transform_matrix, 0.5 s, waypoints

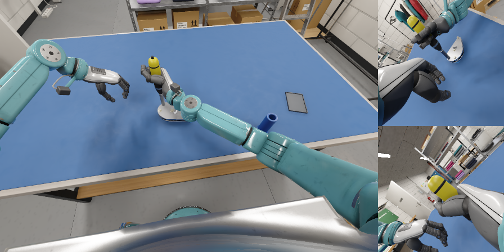R 605 103 945, 24 97 9, 97 -25 1, 0, tips 36 65 102, 20 36 70, 5 36 69. L 590 201 864, 0 -1 -100, -35 94 -1, 30, tips 15 -25 125, 21 -69 125, 4 -70 125. Base. Head -8 58. Camera 156 -10 1296, 52 -7 -85, -14 -99 0
right matrix: -0.026 0.969 0.244 0.605 -0.083 -0.246 0.966 0.103 0.996 0.005 0.087 0.945; gripper: 0.000; thumb: 0.036 0.065 0.102; index: 0.020 0.036 0.070; middle: 0.005 0.036 0.069
left matrix: -0.937 -0.350 0.002 0.590 -0.350 0.937 -0.008 0.201 0.001 -0.008 -1.000 0.864; gripper: 0.030; thumb: 0.015 -0.025 0.125; index: 0.021 -0.069 0.125; middle: 0.004 -0.070 0.125
base: 0.000 0.000 0.000
head: -0.141 1.013

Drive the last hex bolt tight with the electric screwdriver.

right matrix: -0.027 0.970 0.243 0.599 -0.099 -0.244 0.965 0.095 0.995 0.002 0.103 0.977; thumb: 0.034 0.071 0.098; index: 0.022 0.046 0.054; middle: 0.006 0.046 0.057
left matrix: -0.937 -0.350 0.001 0.591 -0.350 0.937 -0.008 0.201 0.002 -0.008 -1.000 0.863; thumb: 0.015 -0.024 0.125
